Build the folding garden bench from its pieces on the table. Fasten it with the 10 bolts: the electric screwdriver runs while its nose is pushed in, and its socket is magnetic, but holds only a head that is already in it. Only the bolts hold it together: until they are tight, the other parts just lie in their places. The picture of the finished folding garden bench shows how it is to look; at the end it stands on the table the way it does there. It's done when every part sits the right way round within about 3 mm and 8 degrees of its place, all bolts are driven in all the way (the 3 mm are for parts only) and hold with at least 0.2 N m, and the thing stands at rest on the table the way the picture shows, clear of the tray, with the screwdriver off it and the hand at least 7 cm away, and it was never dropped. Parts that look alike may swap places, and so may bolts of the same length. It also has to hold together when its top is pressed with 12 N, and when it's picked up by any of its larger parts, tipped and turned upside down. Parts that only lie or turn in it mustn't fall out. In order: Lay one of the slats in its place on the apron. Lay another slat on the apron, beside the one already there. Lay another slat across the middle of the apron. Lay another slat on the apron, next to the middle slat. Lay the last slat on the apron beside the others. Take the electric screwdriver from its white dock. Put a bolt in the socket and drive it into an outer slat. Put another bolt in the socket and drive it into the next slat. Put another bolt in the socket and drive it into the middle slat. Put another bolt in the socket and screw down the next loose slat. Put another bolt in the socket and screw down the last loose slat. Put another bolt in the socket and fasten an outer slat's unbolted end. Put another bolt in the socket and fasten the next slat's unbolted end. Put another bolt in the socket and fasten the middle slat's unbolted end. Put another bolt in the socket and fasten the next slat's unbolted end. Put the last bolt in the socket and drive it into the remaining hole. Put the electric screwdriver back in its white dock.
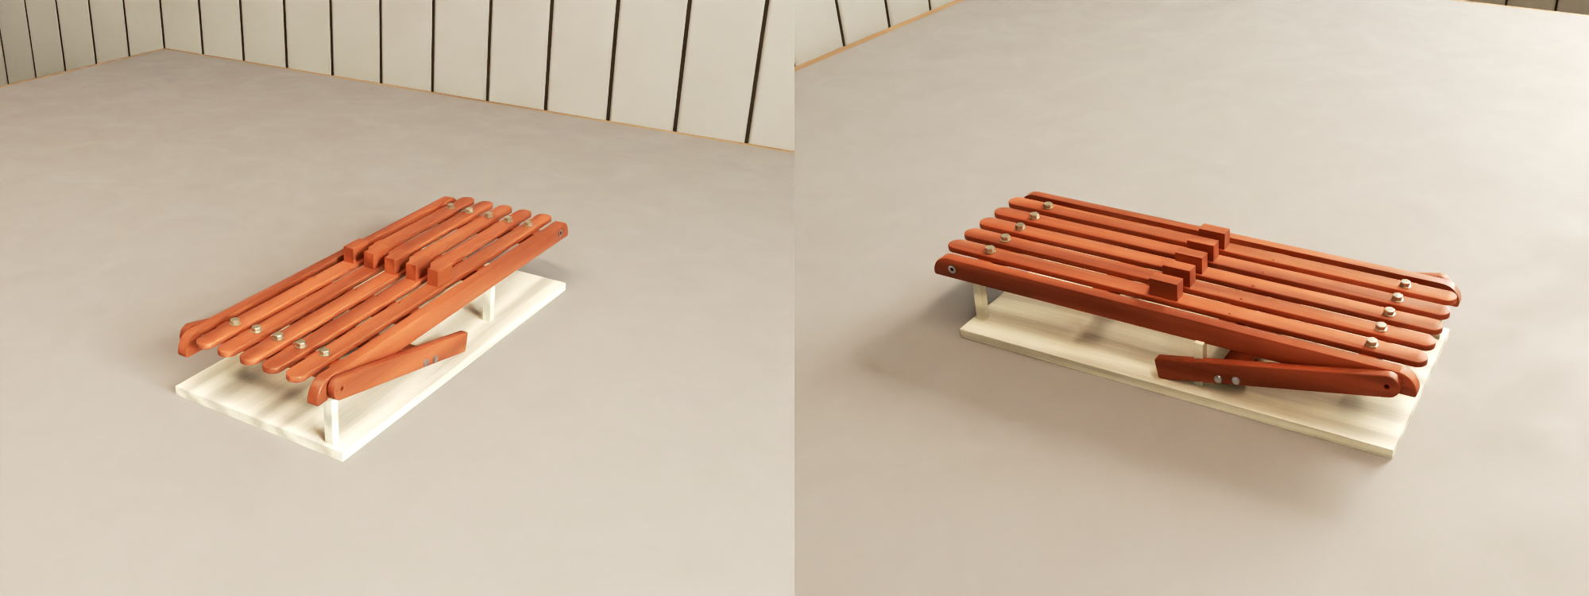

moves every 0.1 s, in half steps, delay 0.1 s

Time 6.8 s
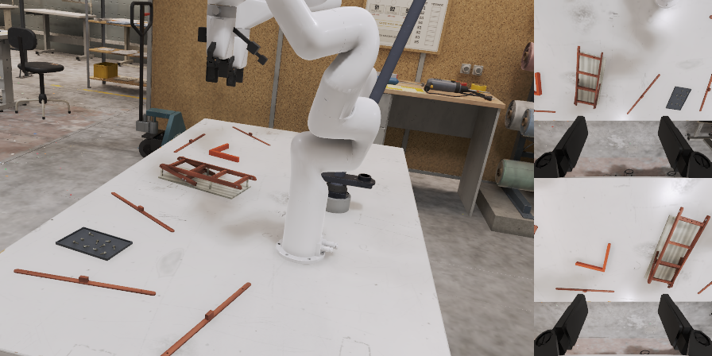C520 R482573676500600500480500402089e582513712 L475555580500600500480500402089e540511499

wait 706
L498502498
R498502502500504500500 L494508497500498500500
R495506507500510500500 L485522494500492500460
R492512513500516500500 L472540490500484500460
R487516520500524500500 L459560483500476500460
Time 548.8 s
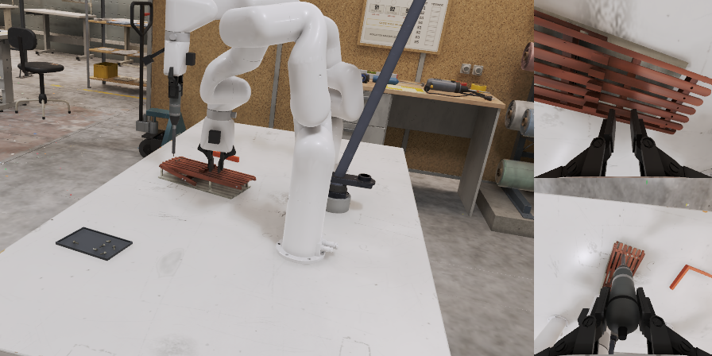C520 R437578636500600499511501599035e540517667 L475630615500600500599500486020e516512536

L500514498
L502512502
L500510500500498500500
L500508498e488504498
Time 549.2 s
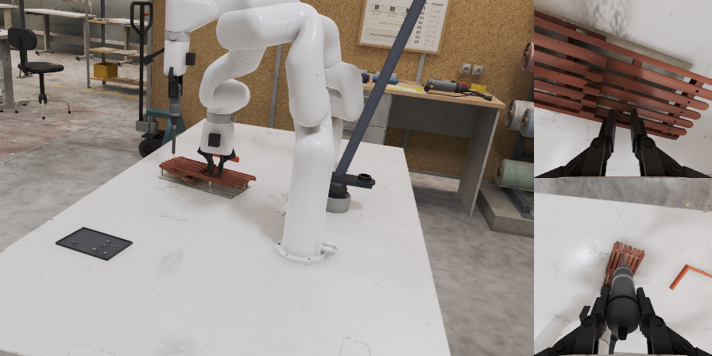C520 R437578636500600499511501599035e540517667 L475633615500600500599500487020e514513537

L499508496
L501510496
L503512495
hold
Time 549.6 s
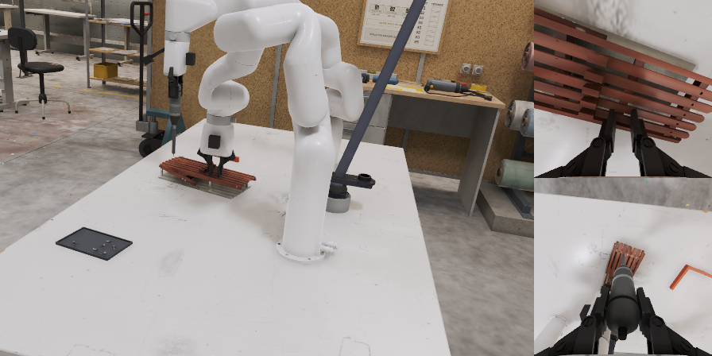C520 R437578636500600499511501599035e540517667 L475633615499600500599501487020e513513536

hold
hold
hold
hold
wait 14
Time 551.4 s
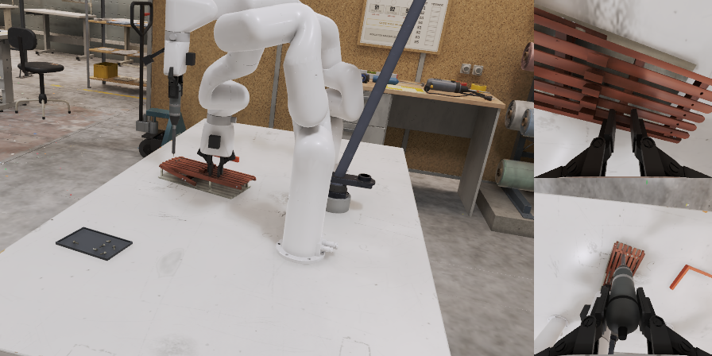C520 R437578636500600499511501599035e540517667 L475633615499600500599501487020e513513536

hold
hold
hold
hold
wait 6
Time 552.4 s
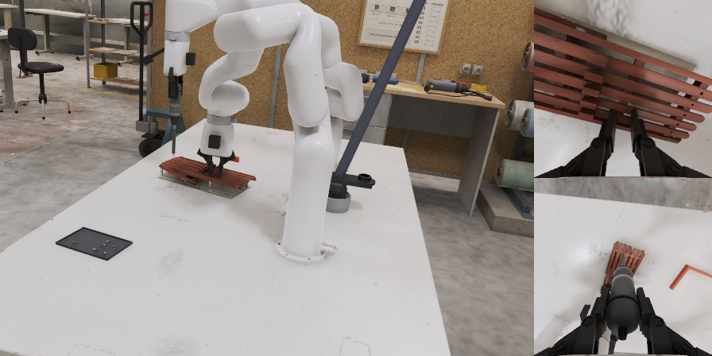C520 R437578636500600499511501599035e540517667 L475633615499600500599501487020e513513536

hold
hold
hold
hold
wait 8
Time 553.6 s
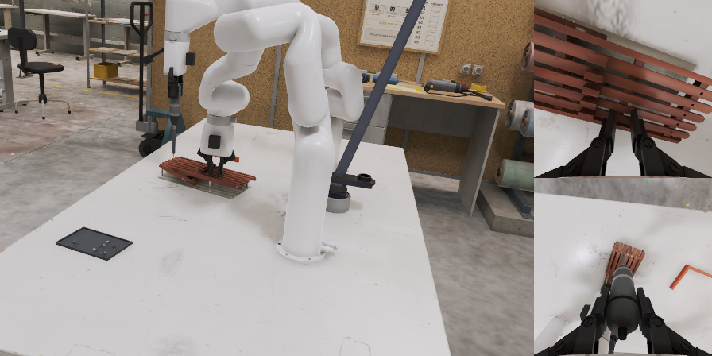C520 R437578636500600499511501599035e540517667 L475633615499600500599501487020e513513536

hold
hold
hold
hold
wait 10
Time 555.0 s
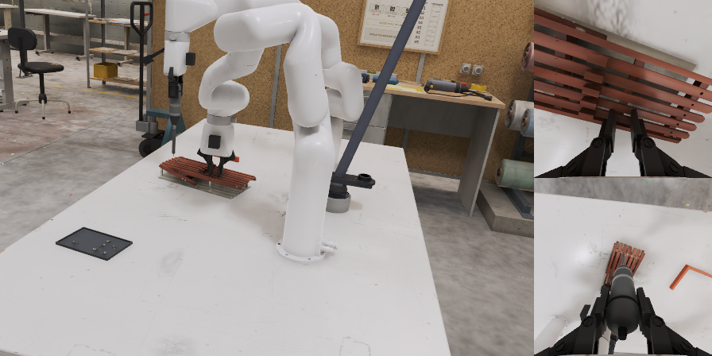C520 R437578636500600499511501599035e540517667 L475633615499600500599501487020e513513536

hold
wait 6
R500500500
R500508500
R500518500
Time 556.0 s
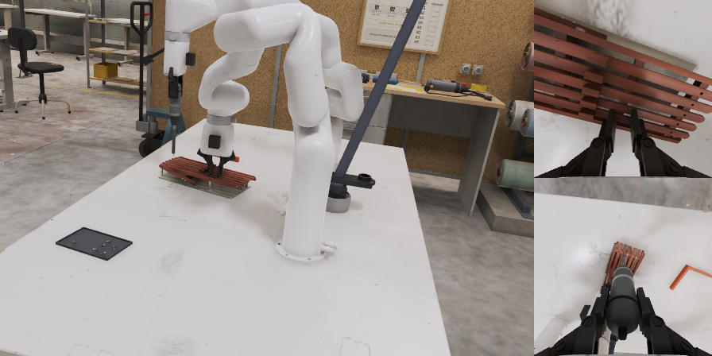C520 R437579636500600499511501599035e540517667 L475633615499600500599501487020e513513536

R502522500
R500518498
R500510500
R500506500
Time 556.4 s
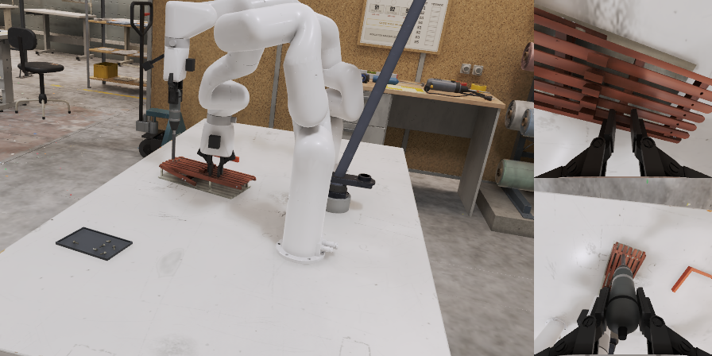C520 R437583636501600499511501599035e540517667 L475633615499600500599501487020e513513536

R500504502
R500504500
R500504500
hold
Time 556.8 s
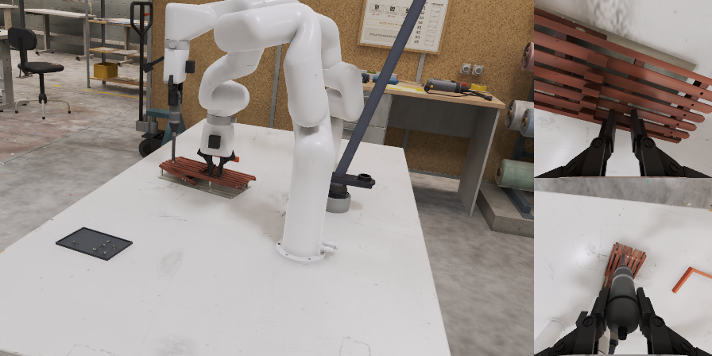C520 R437585636500600499511501599035e540517667 L475633615499600500599501487020e513513536

R500500500
hold
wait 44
R500500500
R500502498
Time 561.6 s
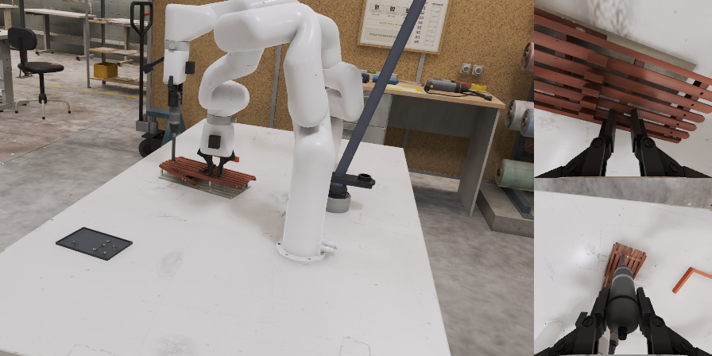C520 R437585636500600499511501599035e540517667 L475633615499600500599501487020e513513536

hold
R500502500
R500502500
hold
hold
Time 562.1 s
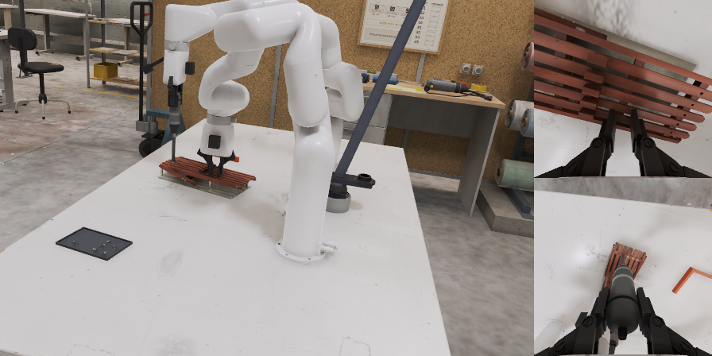C520 R437585636501600499511501599035e539517667 L475633615499600500599501487020e513513536

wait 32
R500504500
R500508500
R500510500
R500510500
R500512500
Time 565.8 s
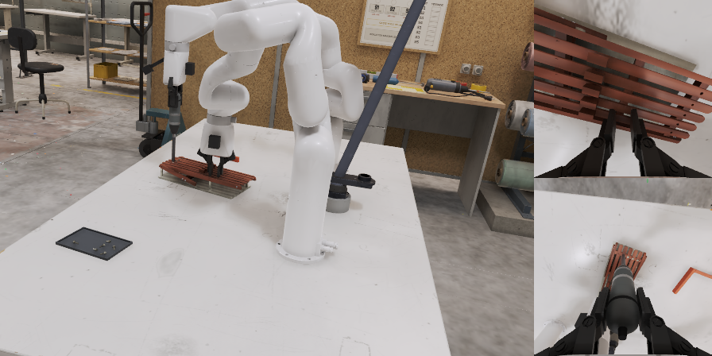C520 R437586636501600499511501599035e539517667 L475633615499600500599501487020e513513536

R500512500
hold
R500510500
hold
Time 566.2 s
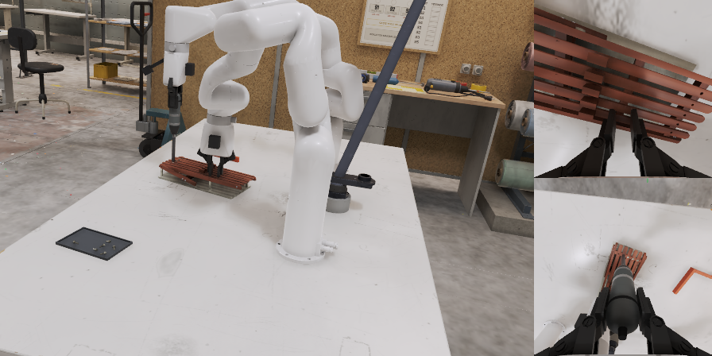C520 R437586636501600499511501599035e539517667 L475633615499600500599501487020e513513536

hold
R500510500
hold
hold
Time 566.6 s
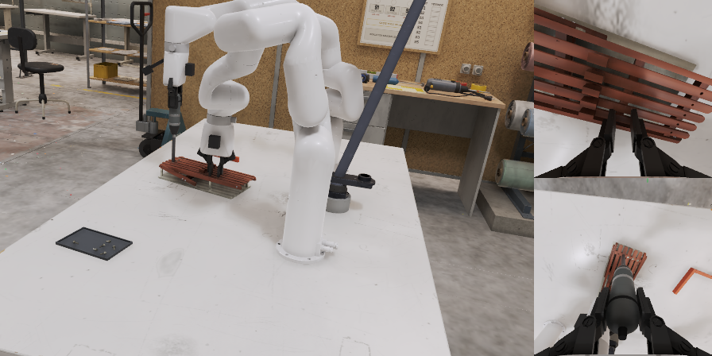C520 R437586636501600499511501599035e539517667 L475633615499600500599501487020e513513536

R500510500
hold
hold
R500510500
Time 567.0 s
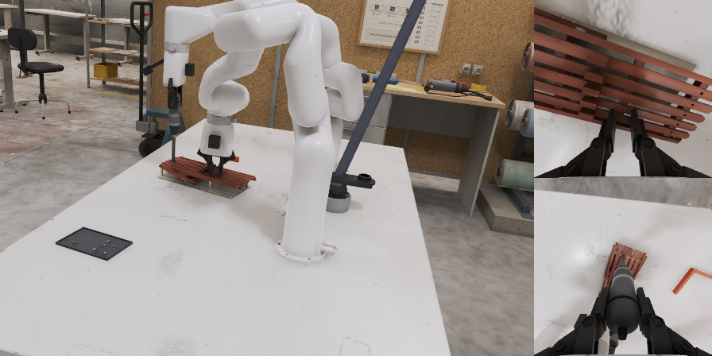C520 R437586636501600499511501599035e539517667 L475633615499600500599501487020e513513536

hold
hold
R500510500
hold
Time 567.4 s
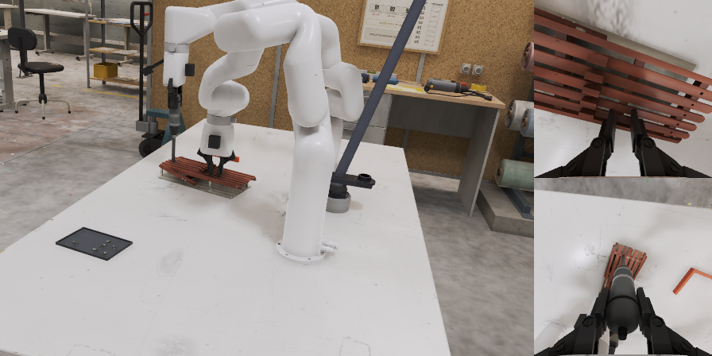C520 R437587636501600499511501599035e539517667 L475633615499600500599501487020e513513536

R500510500
hold
R500510500
hold
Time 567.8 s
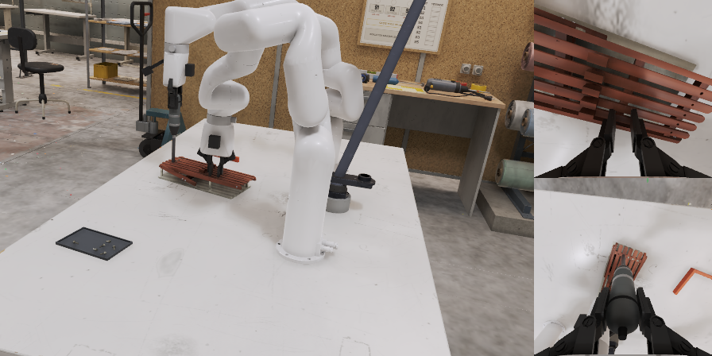C520 R437587636501600499511501599035e539517667 L475633615499600500599501487020e513513536

R500510500
hold
R500510500
hold
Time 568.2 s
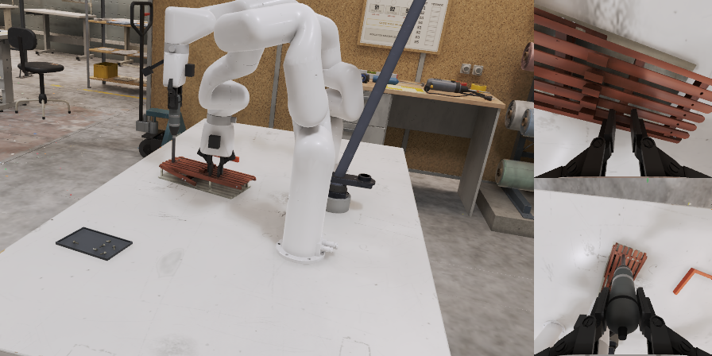C520 R437587636501600499511501599035e539517667 L475633615499600500599501487020e513513536

R500510500
hold
hold
hold
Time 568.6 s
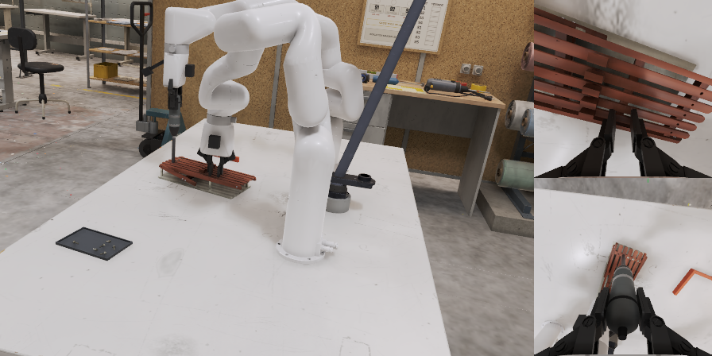C520 R437587636501600499511501599035e539517667 L475633615499600500599501487020e513513536

hold
R500508500
R500500500
R500494500
R500494500
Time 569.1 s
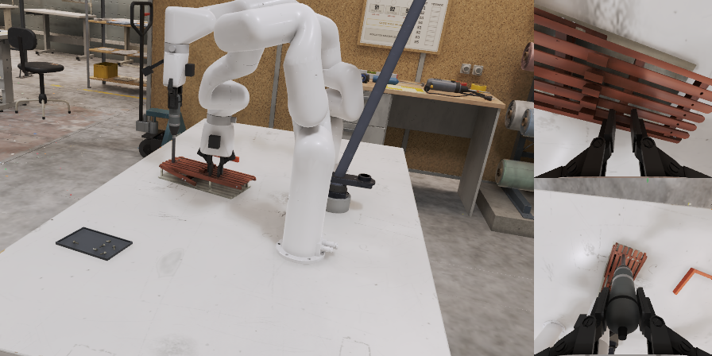C520 R437586636501600499511501599035e539517667 L475633615499600500599501487020e513513536

hold
hold
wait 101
R500492500
R500488500
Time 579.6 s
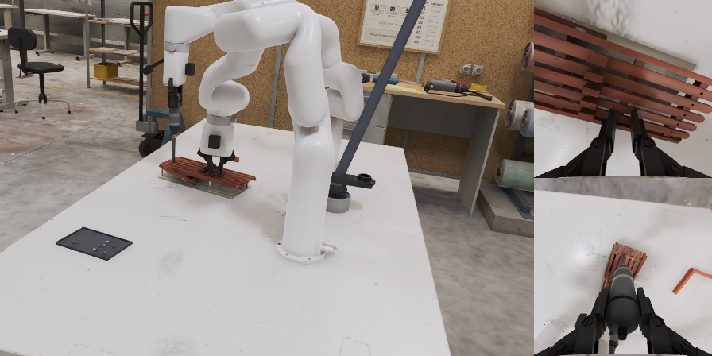C520 R437586636501600499511501599035e539517667 L475633615499600500599501487020e513513536

R500486500 L505508495
L503502494
L501486490500498498500
L494468485498494498500
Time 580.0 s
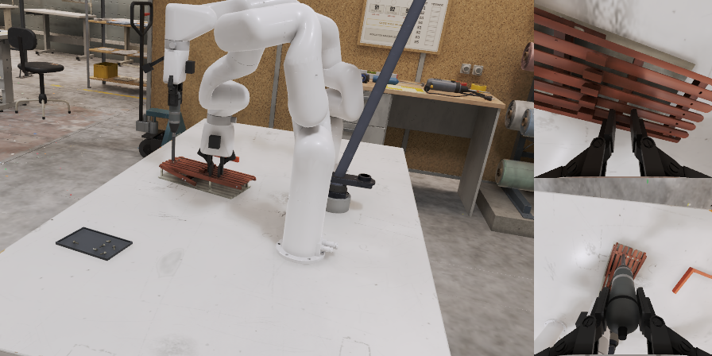C520 R437585636501600499511501599035e540517667 L475632613500600500599500489020e514512536

L482452474498486500500
L474452455496480501490
L459458435496472499500
L449466420496468499500
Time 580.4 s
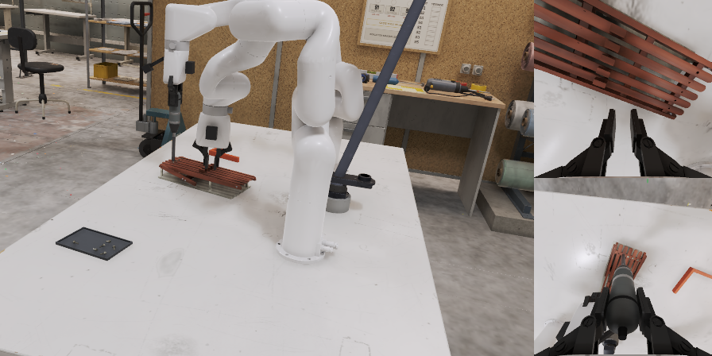C520 R437585636501600499511501599035e539517667 L470623605500600498600500501012e526509534

R500494500 L439478407494464499500
R500488500 L441486409494466499500
R502474498498500500500 L441492407494464499500
R505460493494500501500 L441498405494464499500
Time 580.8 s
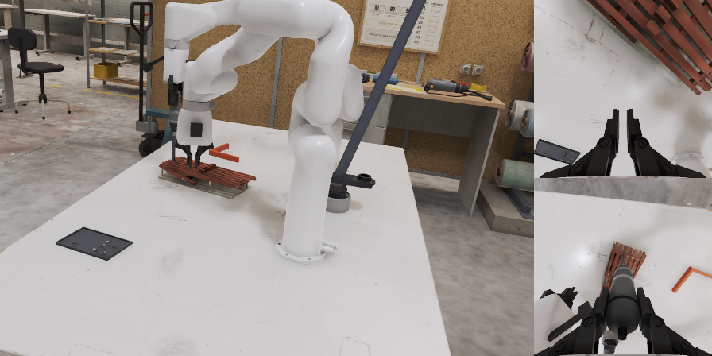C520 R438583636501600498511502599035e540517668 L457619586501600495596500527010e531508532

R513442480488500502500 L439500405494464497500
R524434467480500503500 L441500407495466497500
R536434451474500503500 L441502407496466499500
R547444441470500504500 L443506407496466499500
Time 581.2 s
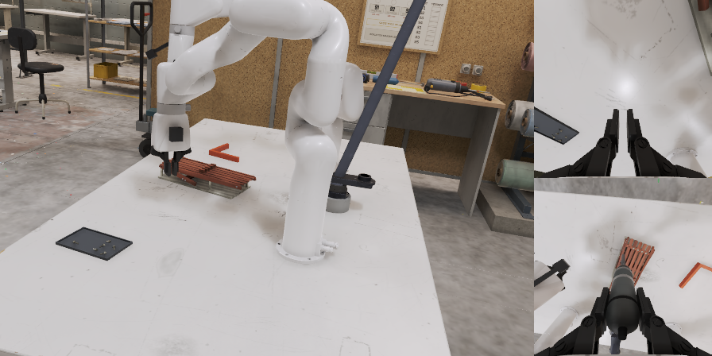C520 R442570630499599485511515598035e545514671 L445620565505600492586500551010e526508529

R553452426466500503500 L443508409494466497500
R556456422466500503500 L441508409494466497500
R556462420466500505500 L444510411495466497500
R557468414466500505500 L443512409497464496500
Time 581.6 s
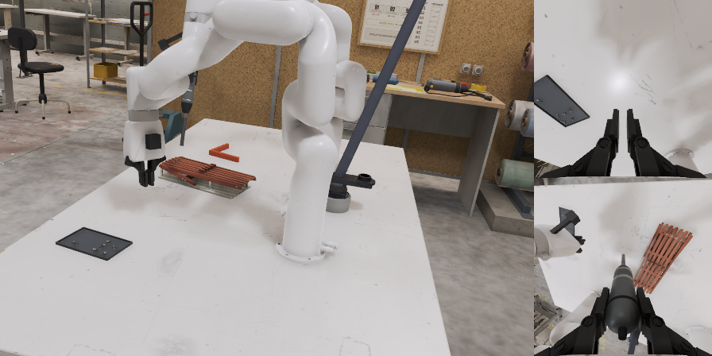C520 R454561613496592462510538592035e555509677 L433621546510599490570500571010e516511524

R556478410464500503500 L441514409495464497500
R551492414466500503500 L441518409495466497500e444526461
R538504424472500504500 L442520413497466496500
R528510436478500503500 L443524409497464496500
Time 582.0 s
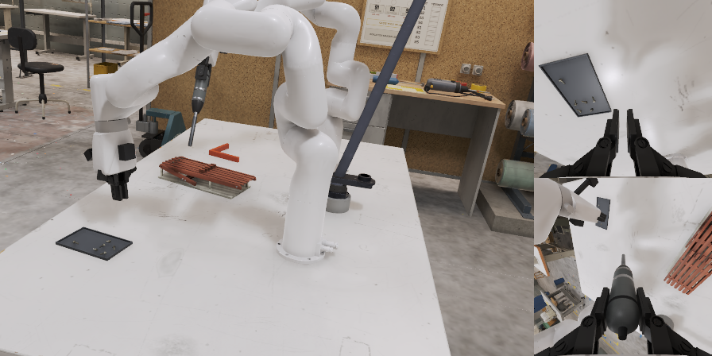C520 R464559596494581442509559581035e562508681 L420625527515598491550500587010e505516516

R518516455484500502500 L444532411497464496500
R506514473490500501500 L449542418497466494500
R500508488 L459548435497472496500
R499504494498500500500 L468550454498478498500
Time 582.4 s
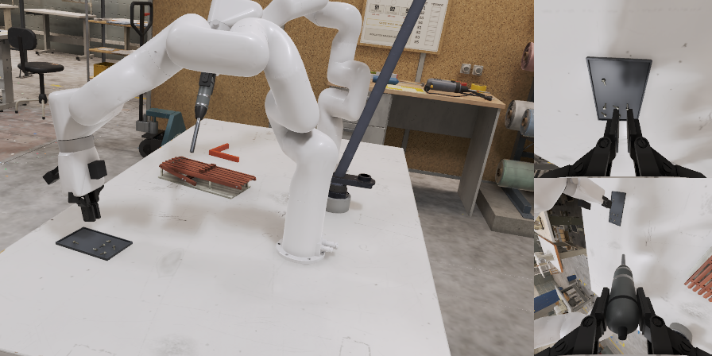C520 R467562589493577436508564576035e563508680 L410633510521598494527500596010e492525510

L480544472500486498500
L490534487500492500500
L495518495
L498508500
